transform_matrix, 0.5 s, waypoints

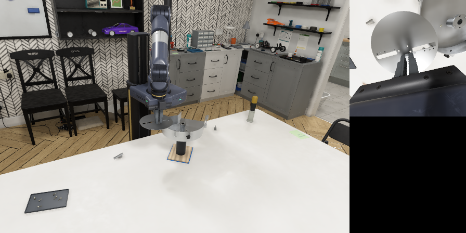R 437 -301 255, 0 0 -100, 26 97 0, 7. Base. Camera 1180 -896 776, -65 61 -46, 66 75 5
matrix: -0.967 0.256 -0.004 0.437 0.256 0.967 -0.001 -0.301 0.004 -0.002 -1.000 0.255; gripper: 0.007
base: 0.000 0.000 0.000

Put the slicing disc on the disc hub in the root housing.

matrix: -0.956 -0.293 -0.009 0.451 -0.293 0.956 -0.001 -0.201 0.009 0.002 -1.000 0.278; gripper: 0.000
